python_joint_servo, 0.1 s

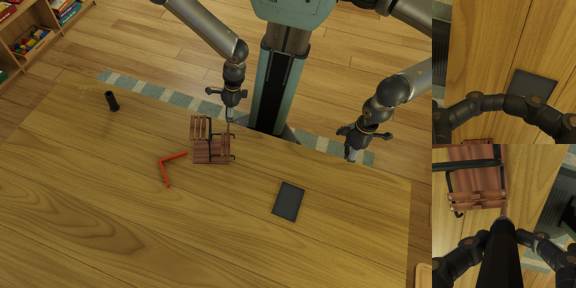R joints 104 18 -127 120 -58 -5 -14, 403 -100 206, 2 -4 -100, -94 -35 -1, 21, tips 0 -21 144, 23 78 145, 0 17 145, -23 77 145. L joints 91 64 -99 113 -82 -3 -31, 455 344 261, -1 0 -100, 98 19 -1, 0, tips 0 7 128, 23 -88 141, 0 -4 130, -23 -80 144. Torso joints 860. Base. Camera 1106 123 1143, -50 -20 -85, -37 93 0
right.servo_j([1.810, 0.322, -2.209, 2.096, -1.011, -0.088, -0.243])
right.gripper.move(0.021)
right.move_thumb(0.000, -0.021, 0.144)
right.move_index(0.023, 0.078, 0.145)
right.move_middle(0.000, 0.017, 0.145)
right.move_ring(-0.023, 0.077, 0.145)
left.servo_j([1.585, 1.122, -1.725, 1.975, -1.437, -0.047, -0.534])
left.gripper.move(0.000)
left.move_thumb(0.000, 0.007, 0.128)
left.move_index(0.023, -0.088, 0.141)
left.move_middle(0.000, -0.004, 0.130)
left.move_ring(-0.023, -0.080, 0.144)
torso.move(0.860)
base.move(0.000, 0.000, 0.000)

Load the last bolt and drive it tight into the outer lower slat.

right.servo_j([1.811, 0.320, -2.207, 2.094, -1.013, -0.085, -0.242])
right.gripper.move(0.006)
right.move_thumb(0.000, -0.001, 0.136)
right.move_middle(0.000, -0.011, 0.131)
left.move_thumb(0.000, 0.005, 0.127)
left.move_index(0.023, -0.091, 0.138)
left.move_middle(0.000, -0.001, 0.127)
left.move_ring(-0.023, -0.081, 0.144)
